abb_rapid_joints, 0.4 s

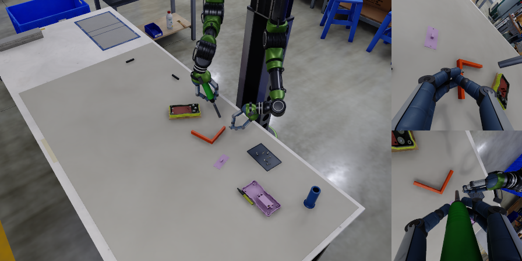R joints -45 30 67 -15 -86 -96, 483 226 1007, -22 37 -90, -76 52 40, 19, tips 0 -18 145, 12 17 146, -12 20 146. L joints 54 -7 66 78 -94 18, 418 330 851, 77 -20 -60, 16 -86 49, 0, tips 0 0 143, 12 -1 145, -12 -1 145. Torso joints 796. Base. Camera 1236 1102 1995, -42 -55 -73, -80 61 0
T_ROB_R: MoveAbsJ [-45.1,30.0,67.2,-15.1,-86.4,-95.5], vmax, fine, tool0;
T_ROB_R: g_MoveTo 19.2;
T_ROB_R: Set_thumb [0.0,-18.2,144.6];
T_ROB_R: Set_index [11.5,16.5,145.6];
T_ROB_R: Set_middle [-11.5,19.6,146.5];
T_ROB_L: MoveAbsJ [54.4,-7.2,66.2,77.8,-93.9,18.1], vmax, fine, tool0;
T_ROB_L: g_MoveTo 0.0;
T_ROB_L: Set_thumb [0.0,0.4,142.8];
T_ROB_L: Set_index [11.5,-1.1,144.6];
T_ROB_L: Set_middle [-11.5,-1.4,144.8];
Set_torso [796.0];
Set_base [0.0,0.0,0.0];

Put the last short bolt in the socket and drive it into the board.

T_ROB_R: MoveAbsJ [-45.1,30.0,67.2,-15.2,-86.5,-95.5], vmax, fine, tool0;
T_ROB_R: g_MoveTo 4.2;
T_ROB_R: Set_thumb [0.0,10.8,129.1];
T_ROB_R: Set_index [11.5,-1.6,137.9];
T_ROB_R: Set_middle [-11.5,-6.9,134.8];
T_ROB_L: MoveAbsJ [46.3,-7.5,51.8,103.3,-91.9,0.2], vmax, fine, tool0;
T_ROB_L: Set_thumb [0.0,-21.5,127.8];
T_ROB_L: Set_index [11.5,15.8,134.7];
T_ROB_L: Set_middle [-11.5,16.3,134.8];
Set_base [0.0,0.1,0.0];
